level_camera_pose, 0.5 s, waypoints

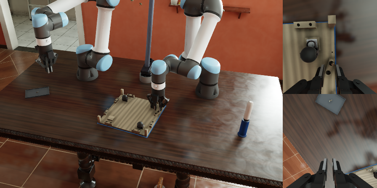R -508 799 1431, 0 100 0, 70 0 72, 11. L 100 1016 1365, 2 100 6, 91 1 -42, 23. Camera 1075, 0 56 83, 100 -1 0
R373700608500600500570500572011 L525754591502600506591501458023

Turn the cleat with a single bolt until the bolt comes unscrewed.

L524754590501600500578499438023
